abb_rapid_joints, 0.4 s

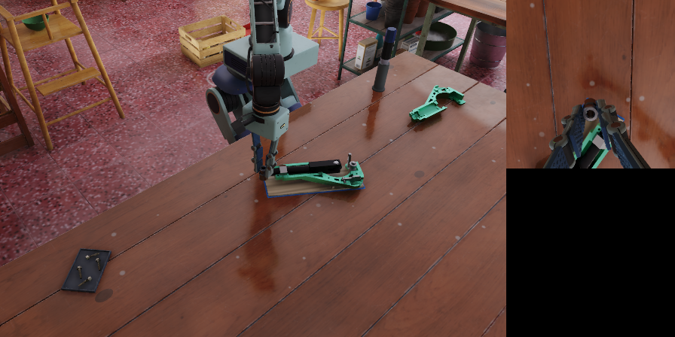R joints 55 39 15 84 -12 58 40, 430 -400 118, 0 -1 -100, -97 -23 1, 20. Torso joints 280. Base. Camera 1044 -971 880, -56 48 -68, 66 76 0
MoveAbsJ [55.0,39.2,15.2,83.7,-11.6,58.5,40.0], vmax, fine, tool0;
g_MoveTo 20.2;
Set_torso [279.7];
Set_base [0.0,0.0,0.0];

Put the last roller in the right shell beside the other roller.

MoveAbsJ [50.0,32.7,19.3,92.2,-12.2,57.3,41.2], vmax, fine, tool0;
g_MoveTo 0.0;
